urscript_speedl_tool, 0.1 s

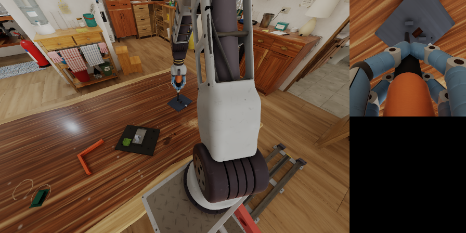R 23 459 647, 1 100 -2, 100 -1 4, 0, tips 20 -2 146, 18 8 146, -18 6 146, -18 -6 146. Base. Head -34 50. Camera 1375, 0 77 64, 100 0 0

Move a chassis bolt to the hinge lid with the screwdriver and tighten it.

speedl(in_tool([0.000, 0.000, 0.000, 0.00, 0.00, 0.00]), a=5)
rq_move(255)
set_thumb([0.000, 0.000, 0.000])
set_index([0.000, 0.000, 0.000])
set_middle([0.000, 0.000, 0.000])
set_ring([0.000, 0.000, 0.000])
set_base([0.000, 0.000, 0.00])
set_head([0.00, 0.00])
